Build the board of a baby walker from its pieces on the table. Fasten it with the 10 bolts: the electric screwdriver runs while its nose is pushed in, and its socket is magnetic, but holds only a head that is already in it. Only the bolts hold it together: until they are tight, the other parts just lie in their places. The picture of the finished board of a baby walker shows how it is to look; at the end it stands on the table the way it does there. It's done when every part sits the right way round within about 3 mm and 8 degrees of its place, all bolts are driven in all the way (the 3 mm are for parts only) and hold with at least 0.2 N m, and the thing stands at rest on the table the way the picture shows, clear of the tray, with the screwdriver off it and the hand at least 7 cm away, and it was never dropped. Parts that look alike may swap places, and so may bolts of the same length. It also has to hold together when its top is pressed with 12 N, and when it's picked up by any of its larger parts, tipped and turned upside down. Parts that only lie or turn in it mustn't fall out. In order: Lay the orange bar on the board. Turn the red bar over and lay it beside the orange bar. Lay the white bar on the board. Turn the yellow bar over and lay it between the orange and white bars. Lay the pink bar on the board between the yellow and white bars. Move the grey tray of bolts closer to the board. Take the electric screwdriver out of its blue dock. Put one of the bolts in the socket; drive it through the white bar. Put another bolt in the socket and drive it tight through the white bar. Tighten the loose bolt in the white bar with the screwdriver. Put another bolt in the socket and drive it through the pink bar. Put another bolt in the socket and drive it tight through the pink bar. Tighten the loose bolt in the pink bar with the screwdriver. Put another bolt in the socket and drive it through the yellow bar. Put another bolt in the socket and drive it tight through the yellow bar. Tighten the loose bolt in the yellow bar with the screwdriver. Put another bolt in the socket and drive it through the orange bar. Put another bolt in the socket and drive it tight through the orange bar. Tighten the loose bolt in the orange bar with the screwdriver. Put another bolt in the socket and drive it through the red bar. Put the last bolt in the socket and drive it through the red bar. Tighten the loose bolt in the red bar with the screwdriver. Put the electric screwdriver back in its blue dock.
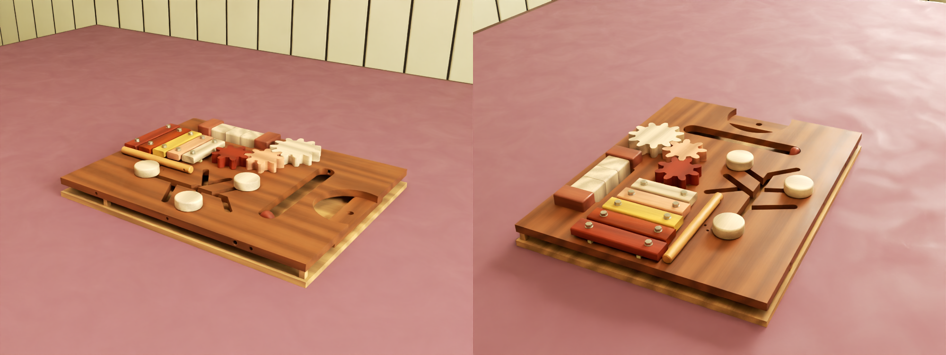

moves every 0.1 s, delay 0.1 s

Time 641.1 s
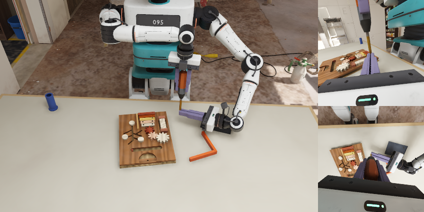C541 R529688496499600500597501477033e455624507 L527720495408508539539500592002e612674527

hold
hold
hold
hold
hold
hold
R500500500
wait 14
L500500500500500501515
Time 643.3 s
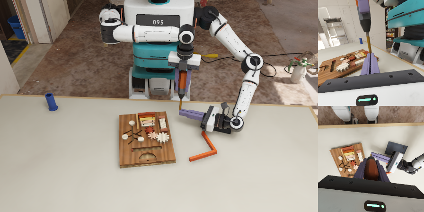C541 R528688496499600500597501478033e455624507 L527721495408508539539499592002e612675527

L500500500500500501508
hold
hold
L501501500500500499497
L504500499
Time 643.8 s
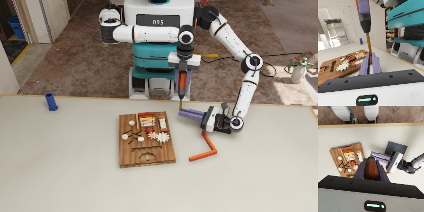C541 R529689496500600500597500478033e455625507 L527720495408507539539500592010e612675527

R498497500 L509500497500499498500
R495496500 L515501495499497496500
R487497500 L518503493497493491497
R477499500e477496498 L520505493495488484497
R467501499 L522507493495484478500
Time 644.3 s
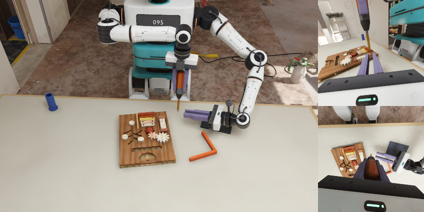C541 R523688496500600499597500478033e449624507 L535722492407522529529499596014e621668533

R458503497 L524508493495482474500
R453505496 L526509493497480472497
R452505497 L527508494498480472497
R454504499 L527507495500480472500
R457504499 L527506495503480473500
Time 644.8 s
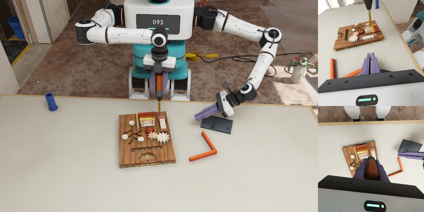C541 R498691494500600499597499477033e425626508 L549726488427568495492498600004e636649550

R462506498 L528506495505480473500
R467508498 L530507496507480473500
R475509499 L531507497509480473500
R485508500 L531505498511479473500
R494505500 L531503500513479474500
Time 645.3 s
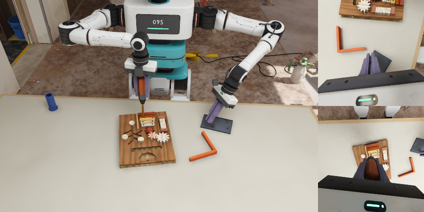C541 R483696494500600499597500478033e410629513 L565730486472595487455499589006e635645547

R498501500 L531502503516479475500
L530502505518479476500
L529502505520479478500e475498459
L527504506521480479500
L524505506522480481500
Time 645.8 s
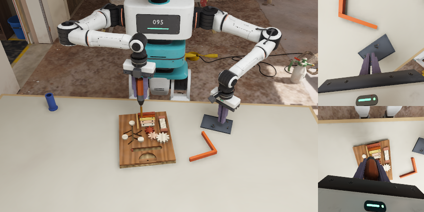C541 R482697494500600499597500478033e410629513 L581731488514597518423499564006e624645527

L519506507521482485500
L514507506517486488500
L509508505512491492500
L505507503506495496500
L503506501502498498500
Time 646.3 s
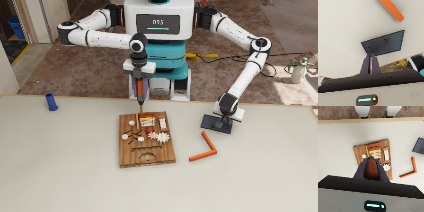C541 R482697494500600500597500478033e410629513 L588735491524584548410500544006e612650516

hold
L500500500500500500500
hold
L500500500
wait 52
R500500501 L500501500
R500501502 L499502499
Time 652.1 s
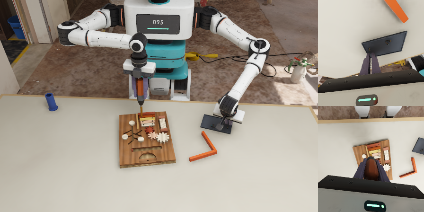C541 R482697494500600500597500478033e410629513 L589736491524584549410501544006e612650516

R500502503 L499505498500499500500
R500504503 L499507497
R500505503 L500507498500499500500
R501504501 L501506499
R501502500 L501505500
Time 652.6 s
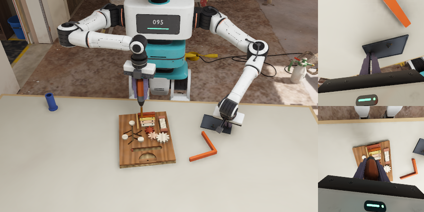C541 R482699495500600499597500478033e410631513 L588739490524584549409501542006e610652515

R500500502 L500503500
L500502500
R501499501
R501499499
R500499499
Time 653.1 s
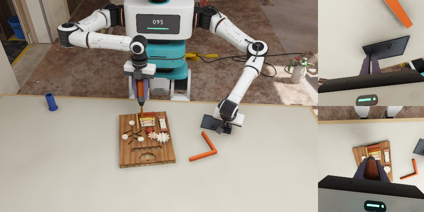C541 R483700496500600499597500478033e410631513 L588740490524584549409501542006e610652515

R499499500
R500499501
R501499502
R501500501
hold
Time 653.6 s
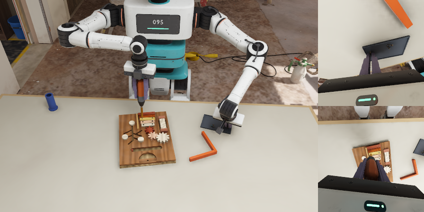C541 R482700496500600499597500477033e410631513 L588740490524584549409501542006e610652515

R500500499
R499499498
hold
hold
hold
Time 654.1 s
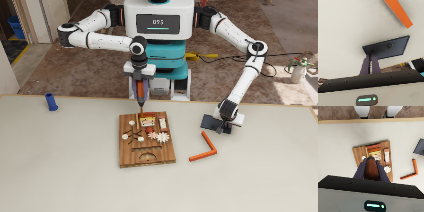C541 R482700496500600500597500478033e409631513 L588740490524584549409501542006e610652515

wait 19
L500502500500500500497
R500500500
R500500501
R500501501
R500502500
R500503499e501498500
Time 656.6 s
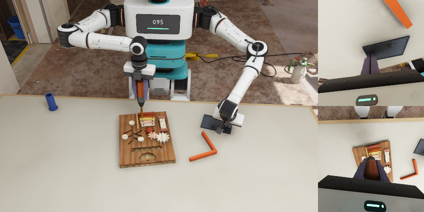C541 R482701496500600499597500478033e409632513 L588740489524584549409501543002e609652515

R500502498
R499500500
R499499502
R501499502
R502499501
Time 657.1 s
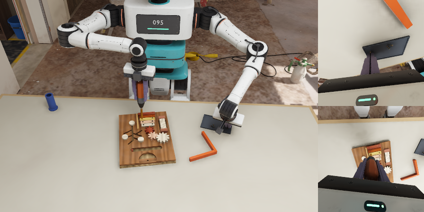C541 R482702496500600499597500477033e409631513 L588740489524584549410501543002e610652515

R503499499
R502499498
R500499498501500500500
R499499499
R499499500
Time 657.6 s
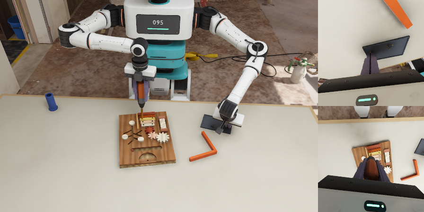C541 R482702495499600500597501477033e410631513 L588740489524584549410501543002e610652515

R500499502
hold
R501499501
hold
R501500499
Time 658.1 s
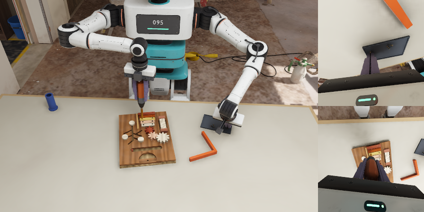C541 R482702496500600500597500477033e410631513 L588740489524584549410501543002e610652515

R500500499
hold
hold
hold
R500500501
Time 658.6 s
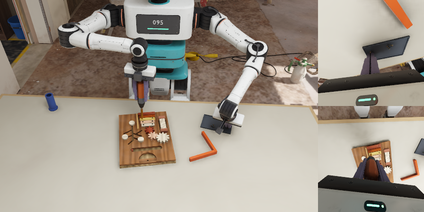C541 R482702496500600500597500477033e410631513 L588740489524584549410501543002e610652515

hold
hold
hold
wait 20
R500501500 L500501501
L500500501
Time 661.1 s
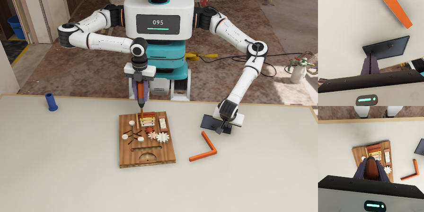C541 R482702496500600499597500477033e410631513 L588740489524584549410501543002e610652515

R500503500 L499498501
R500504500 L497496500
L496496500
L496499500
R500503501 L498502500
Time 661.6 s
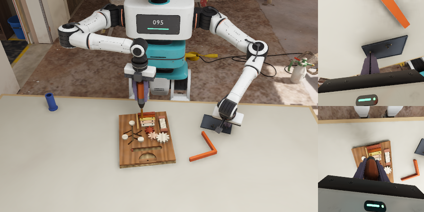C541 R482703496500600500597500477033e410632513 L587739490524584549409501543002e610652515

L499504500
L500504500
L500503500500500500507
hold
hold
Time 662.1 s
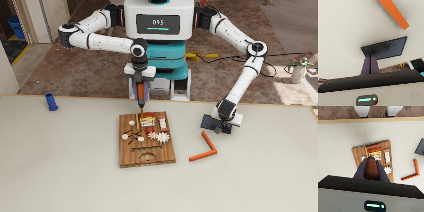C541 R482703496500600499597500477033e410632513 L587740490524584549409501542002e609653514

hold
hold
hold
hold
hold
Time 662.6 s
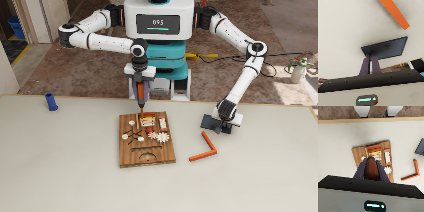C541 R482703496500600499597500477033e410632513 L587740490524584549409501542008e609653514

R500503500
L500502500498500501500
L499502500495500503500
R500503501 L499503500491500505500
R500504501 L499503500486500507500
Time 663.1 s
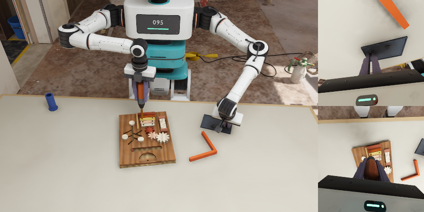C541 R482703496500600500597500477033e410632513 L587740490522587545409501542008e614651518

L499504499482500509500
L499505499479500510500
L498505498479500510500
R500504500 L498504498482500509500
L499503498487500507500
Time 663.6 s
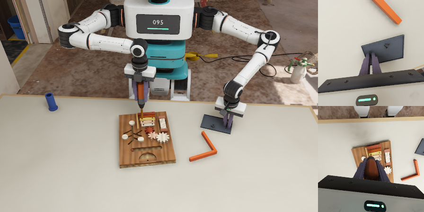C541 R482703496500600499597500477033e410632513 L587741489507599511410501543008e630648537

L499502499491499505500
L499501499495499503500
L499501500499500501497
R500504500 L500501500
hold
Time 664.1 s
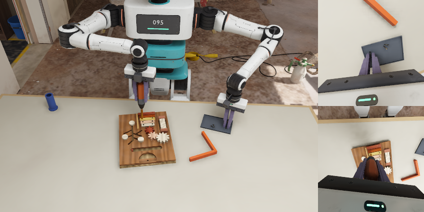C541 R482703496500600500597500477033e410632513 L586741489500600500409500542008e633647542

hold
hold
hold
hold
hold
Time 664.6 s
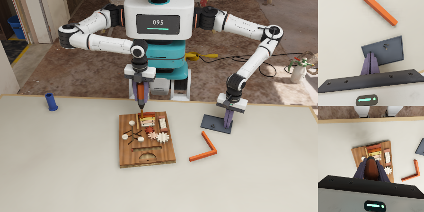C541 R482704496500600500597500477033e410632513 L586741489500600500409500542002e633647542

hold
hold
hold
hold
hold
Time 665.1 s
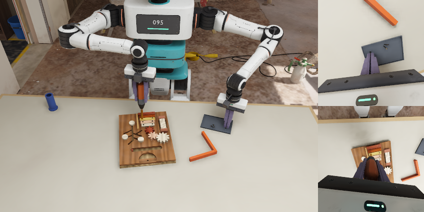C541 R482704496500600500597500477033e410632513 L586741489500600500409500542002e633647542

hold
R501504500
hold
R500503500
hold
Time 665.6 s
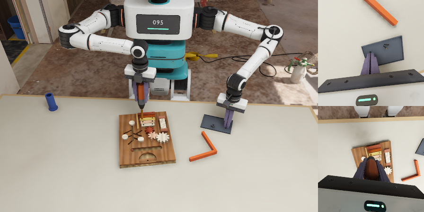C541 R483704496499600500597501477033e410632512 L586741489500600500409500542002e633647542

hold
hold
R500503501
hold
hold
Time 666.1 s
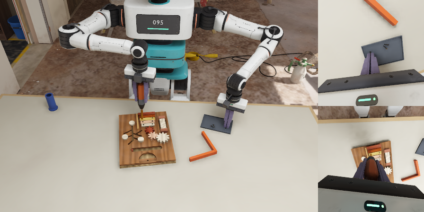C541 R482704496500600499597500477033e410632513 L586741489500600500409500542002e633647542

R500503501
hold
hold
hold
hold
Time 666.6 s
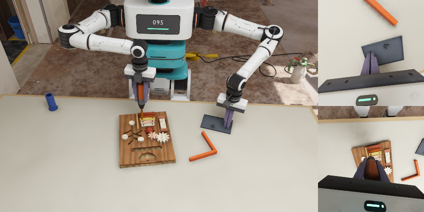C541 R482704496500600499597500477033e410632513 L586741489500600500409500542002e633647542

hold
hold
hold
hold
hold
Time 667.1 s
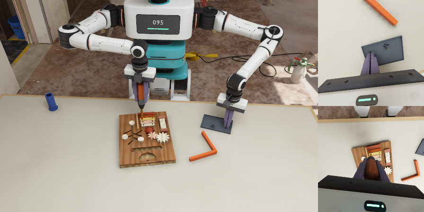C541 R482704496500600499597500478033e410632513 L586741489500600500409500542002e633647542

hold
hold
hold
hold
hold
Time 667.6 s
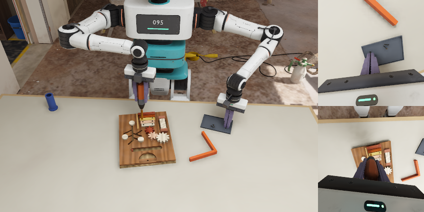C541 R482704496500600499597500477033e410632513 L586741489500600500409500542003e633647542

hold
hold
hold
hold
hold
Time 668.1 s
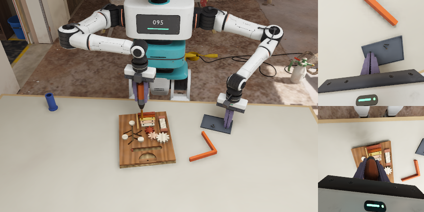C541 R482704496500600499597500477033e410632513 L586741489500600500409500542003e633647542

hold
hold
hold
hold
hold
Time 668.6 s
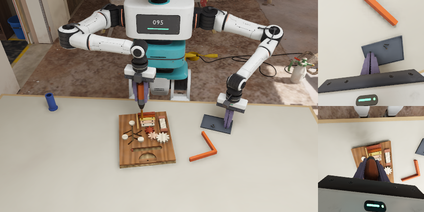C541 R482704496500600499597500477033e410632513 L586741489500600500409500542003e633647542

hold
hold
hold
hold
hold
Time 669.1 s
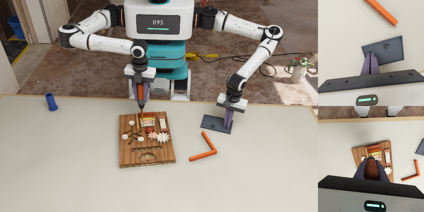C541 R482704496500600499597500477033e410632513 L586741489500600500409500542003e633647542

hold
hold
hold
hold
hold
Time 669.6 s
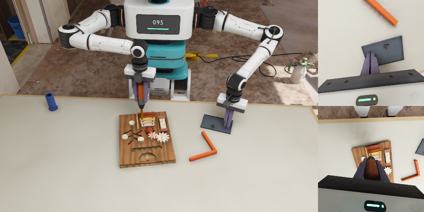C541 R482704496500600499597500477033e410632513 L586741489500600500409500542003e633647542

hold
hold
hold
hold
hold
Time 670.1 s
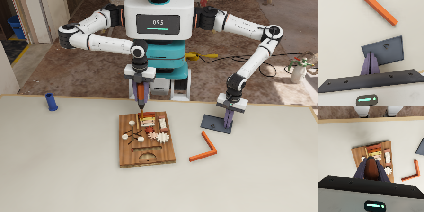C541 R482704496500600499597500477033e410632513 L586741489500600500409500542003e633647542

hold
hold
hold
hold
hold
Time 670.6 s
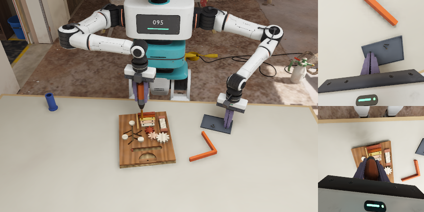C541 R482704496500600499597500477033e410632513 L586741489500600500409500542003e633647542

hold
hold
hold
hold
hold
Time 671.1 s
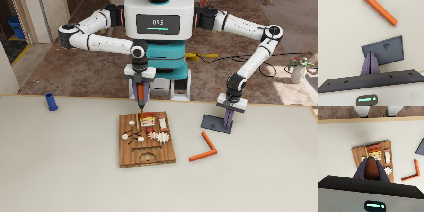C541 R482704496500600499597500477033e410632513 L586741489500600500409500542003e633647542

hold
hold
hold
hold
hold
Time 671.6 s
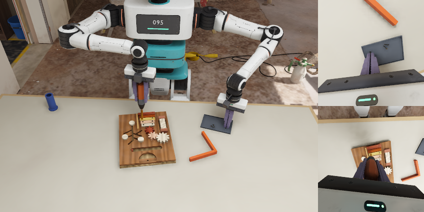C541 R482704496500600499597500477033e410632513 L586741489500600500409500542003e633647542

hold
hold
hold
R500501501
R500500501
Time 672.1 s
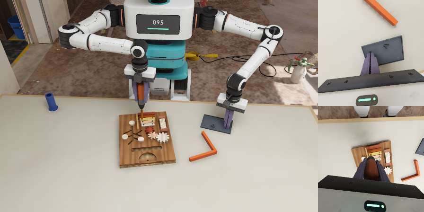C541 R482704496500600499597500477033e410632513 L586741489500600500409500542003e633647542

R500499500
R500498500501499500500
R500499501501498500500
R500498501500497500500
R500496501500497500500
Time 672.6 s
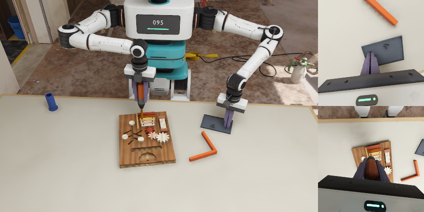C541 R482704496500600499598500479033e410632513 L586741489500600500409500542003e633647542

R500495500
R500494500
R500495500
hold
hold
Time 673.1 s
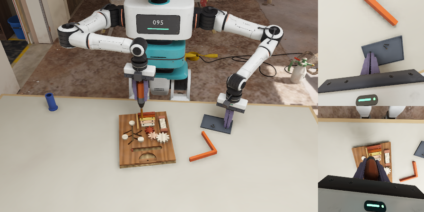C541 R482702496500600500598500481033e410632513 L586741489500600500409500542003e633647542

hold
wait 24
R502497500 L500499500
R505496500 L500496500500501500500
R514496501500501500500 L497491499498505501500
R523497502500502500500 L493487499497510502500
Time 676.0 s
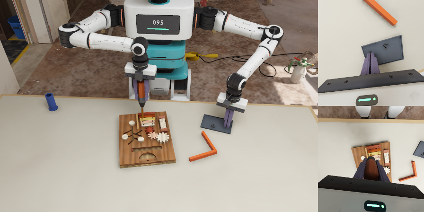C541 R485701496500600500598500481033e412631512 L586739489500600499411500545003e633646543

R526498502500503500500 L486484498495519504500e504492507
R524500503 L480484498493527507500
R516503503500501499500 L475485499491533511500
R508504502500501499500 L470486500489536514500
R502504501 L464489501489535518500
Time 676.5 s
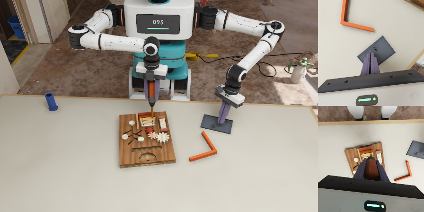C541 R495702497500600500597500477033e421631508 L574731488481597489445499584003e636644550

R500503500 L460493502491534521500
R500504500 L460495503493532524500
R500505501 L461495504495530527500
R500505501 L462495505497527528500
R499505501 L464495506500524528500
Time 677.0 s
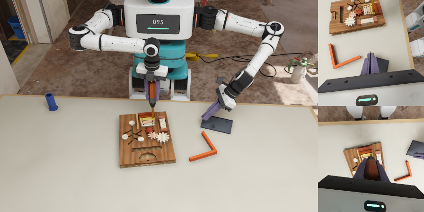C541 R495703497500600499597500477033e421632508 L552727491436577503501498600003e635648547

R499505501 L466495506502520528500
L467493504504517528500e479527470
L468492503506514528500
R499505502 L470491502507511527500
L474492503507508524500
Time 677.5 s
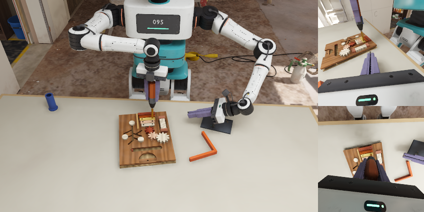C541 R495703497500600500597500477033e421632508 L535723494411534531533498594003e622664532

L478492503507506521500
L483495502506504515500
L489497501504502510500
L495499500502500505500
R501505501 L499500500
